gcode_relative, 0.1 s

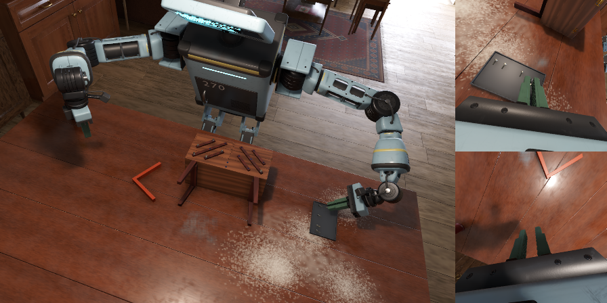R 524 -365 236, 0 -1 -100, 67 74 -1, 18. L 376 519 49, 10 -74 -66, -97 -21 9, 6. Base. Camera 1159 258 1019, -67 -14 -73, -30 95 9

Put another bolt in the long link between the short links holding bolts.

T2 G91 G1 X-2.1 Y-14.8 Z13.0 A0.8 B4.8 C3.0 S0.0
